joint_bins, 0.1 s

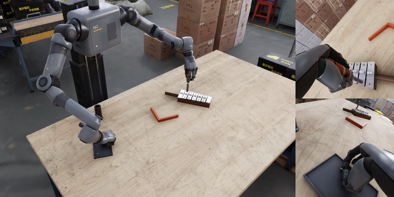R joints 13 48 -19 78 92 -80 -70, 454 -335 2, -25 9 -96, 27 96 2, 0, tips 17 40 107, 24 53 109, 6 45 63, -14 42 57. L joints 3 55 -12 114 57 -61 -3, 536 308 152, 0 0 -100, -87 50 0, 22, tips 17 -26 124, 25 -63 125, 6 -64 125, -14 -43 56. Torso joints 704. Base. Camera 1245 -891 991, -53 60 -59, 75 66 -1

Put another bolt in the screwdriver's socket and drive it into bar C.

128 128 128 128 128 128 128 0 128 128 128 128 128 128 128 128 128 128 128 128 131 128 127 125 131 126 127 18 128 128 128 128 128 128 128 128 128 128 128 128 128 128 128 128
